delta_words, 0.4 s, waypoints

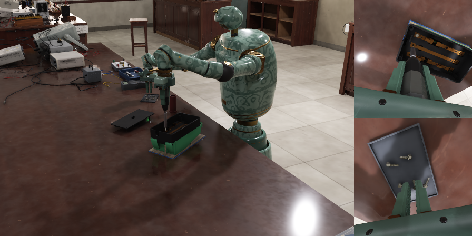R -187 797 2448, 1 100 0, -97 1 24, 11. L -58 588 1660, 0 100 0, 42 0 91, 29. Base. Camera 843, 0 37 93, 100 1 0

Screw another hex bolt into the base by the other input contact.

R right 0 L right 4 down 10 away 7 tipnear 3 tipleft 2 close 10
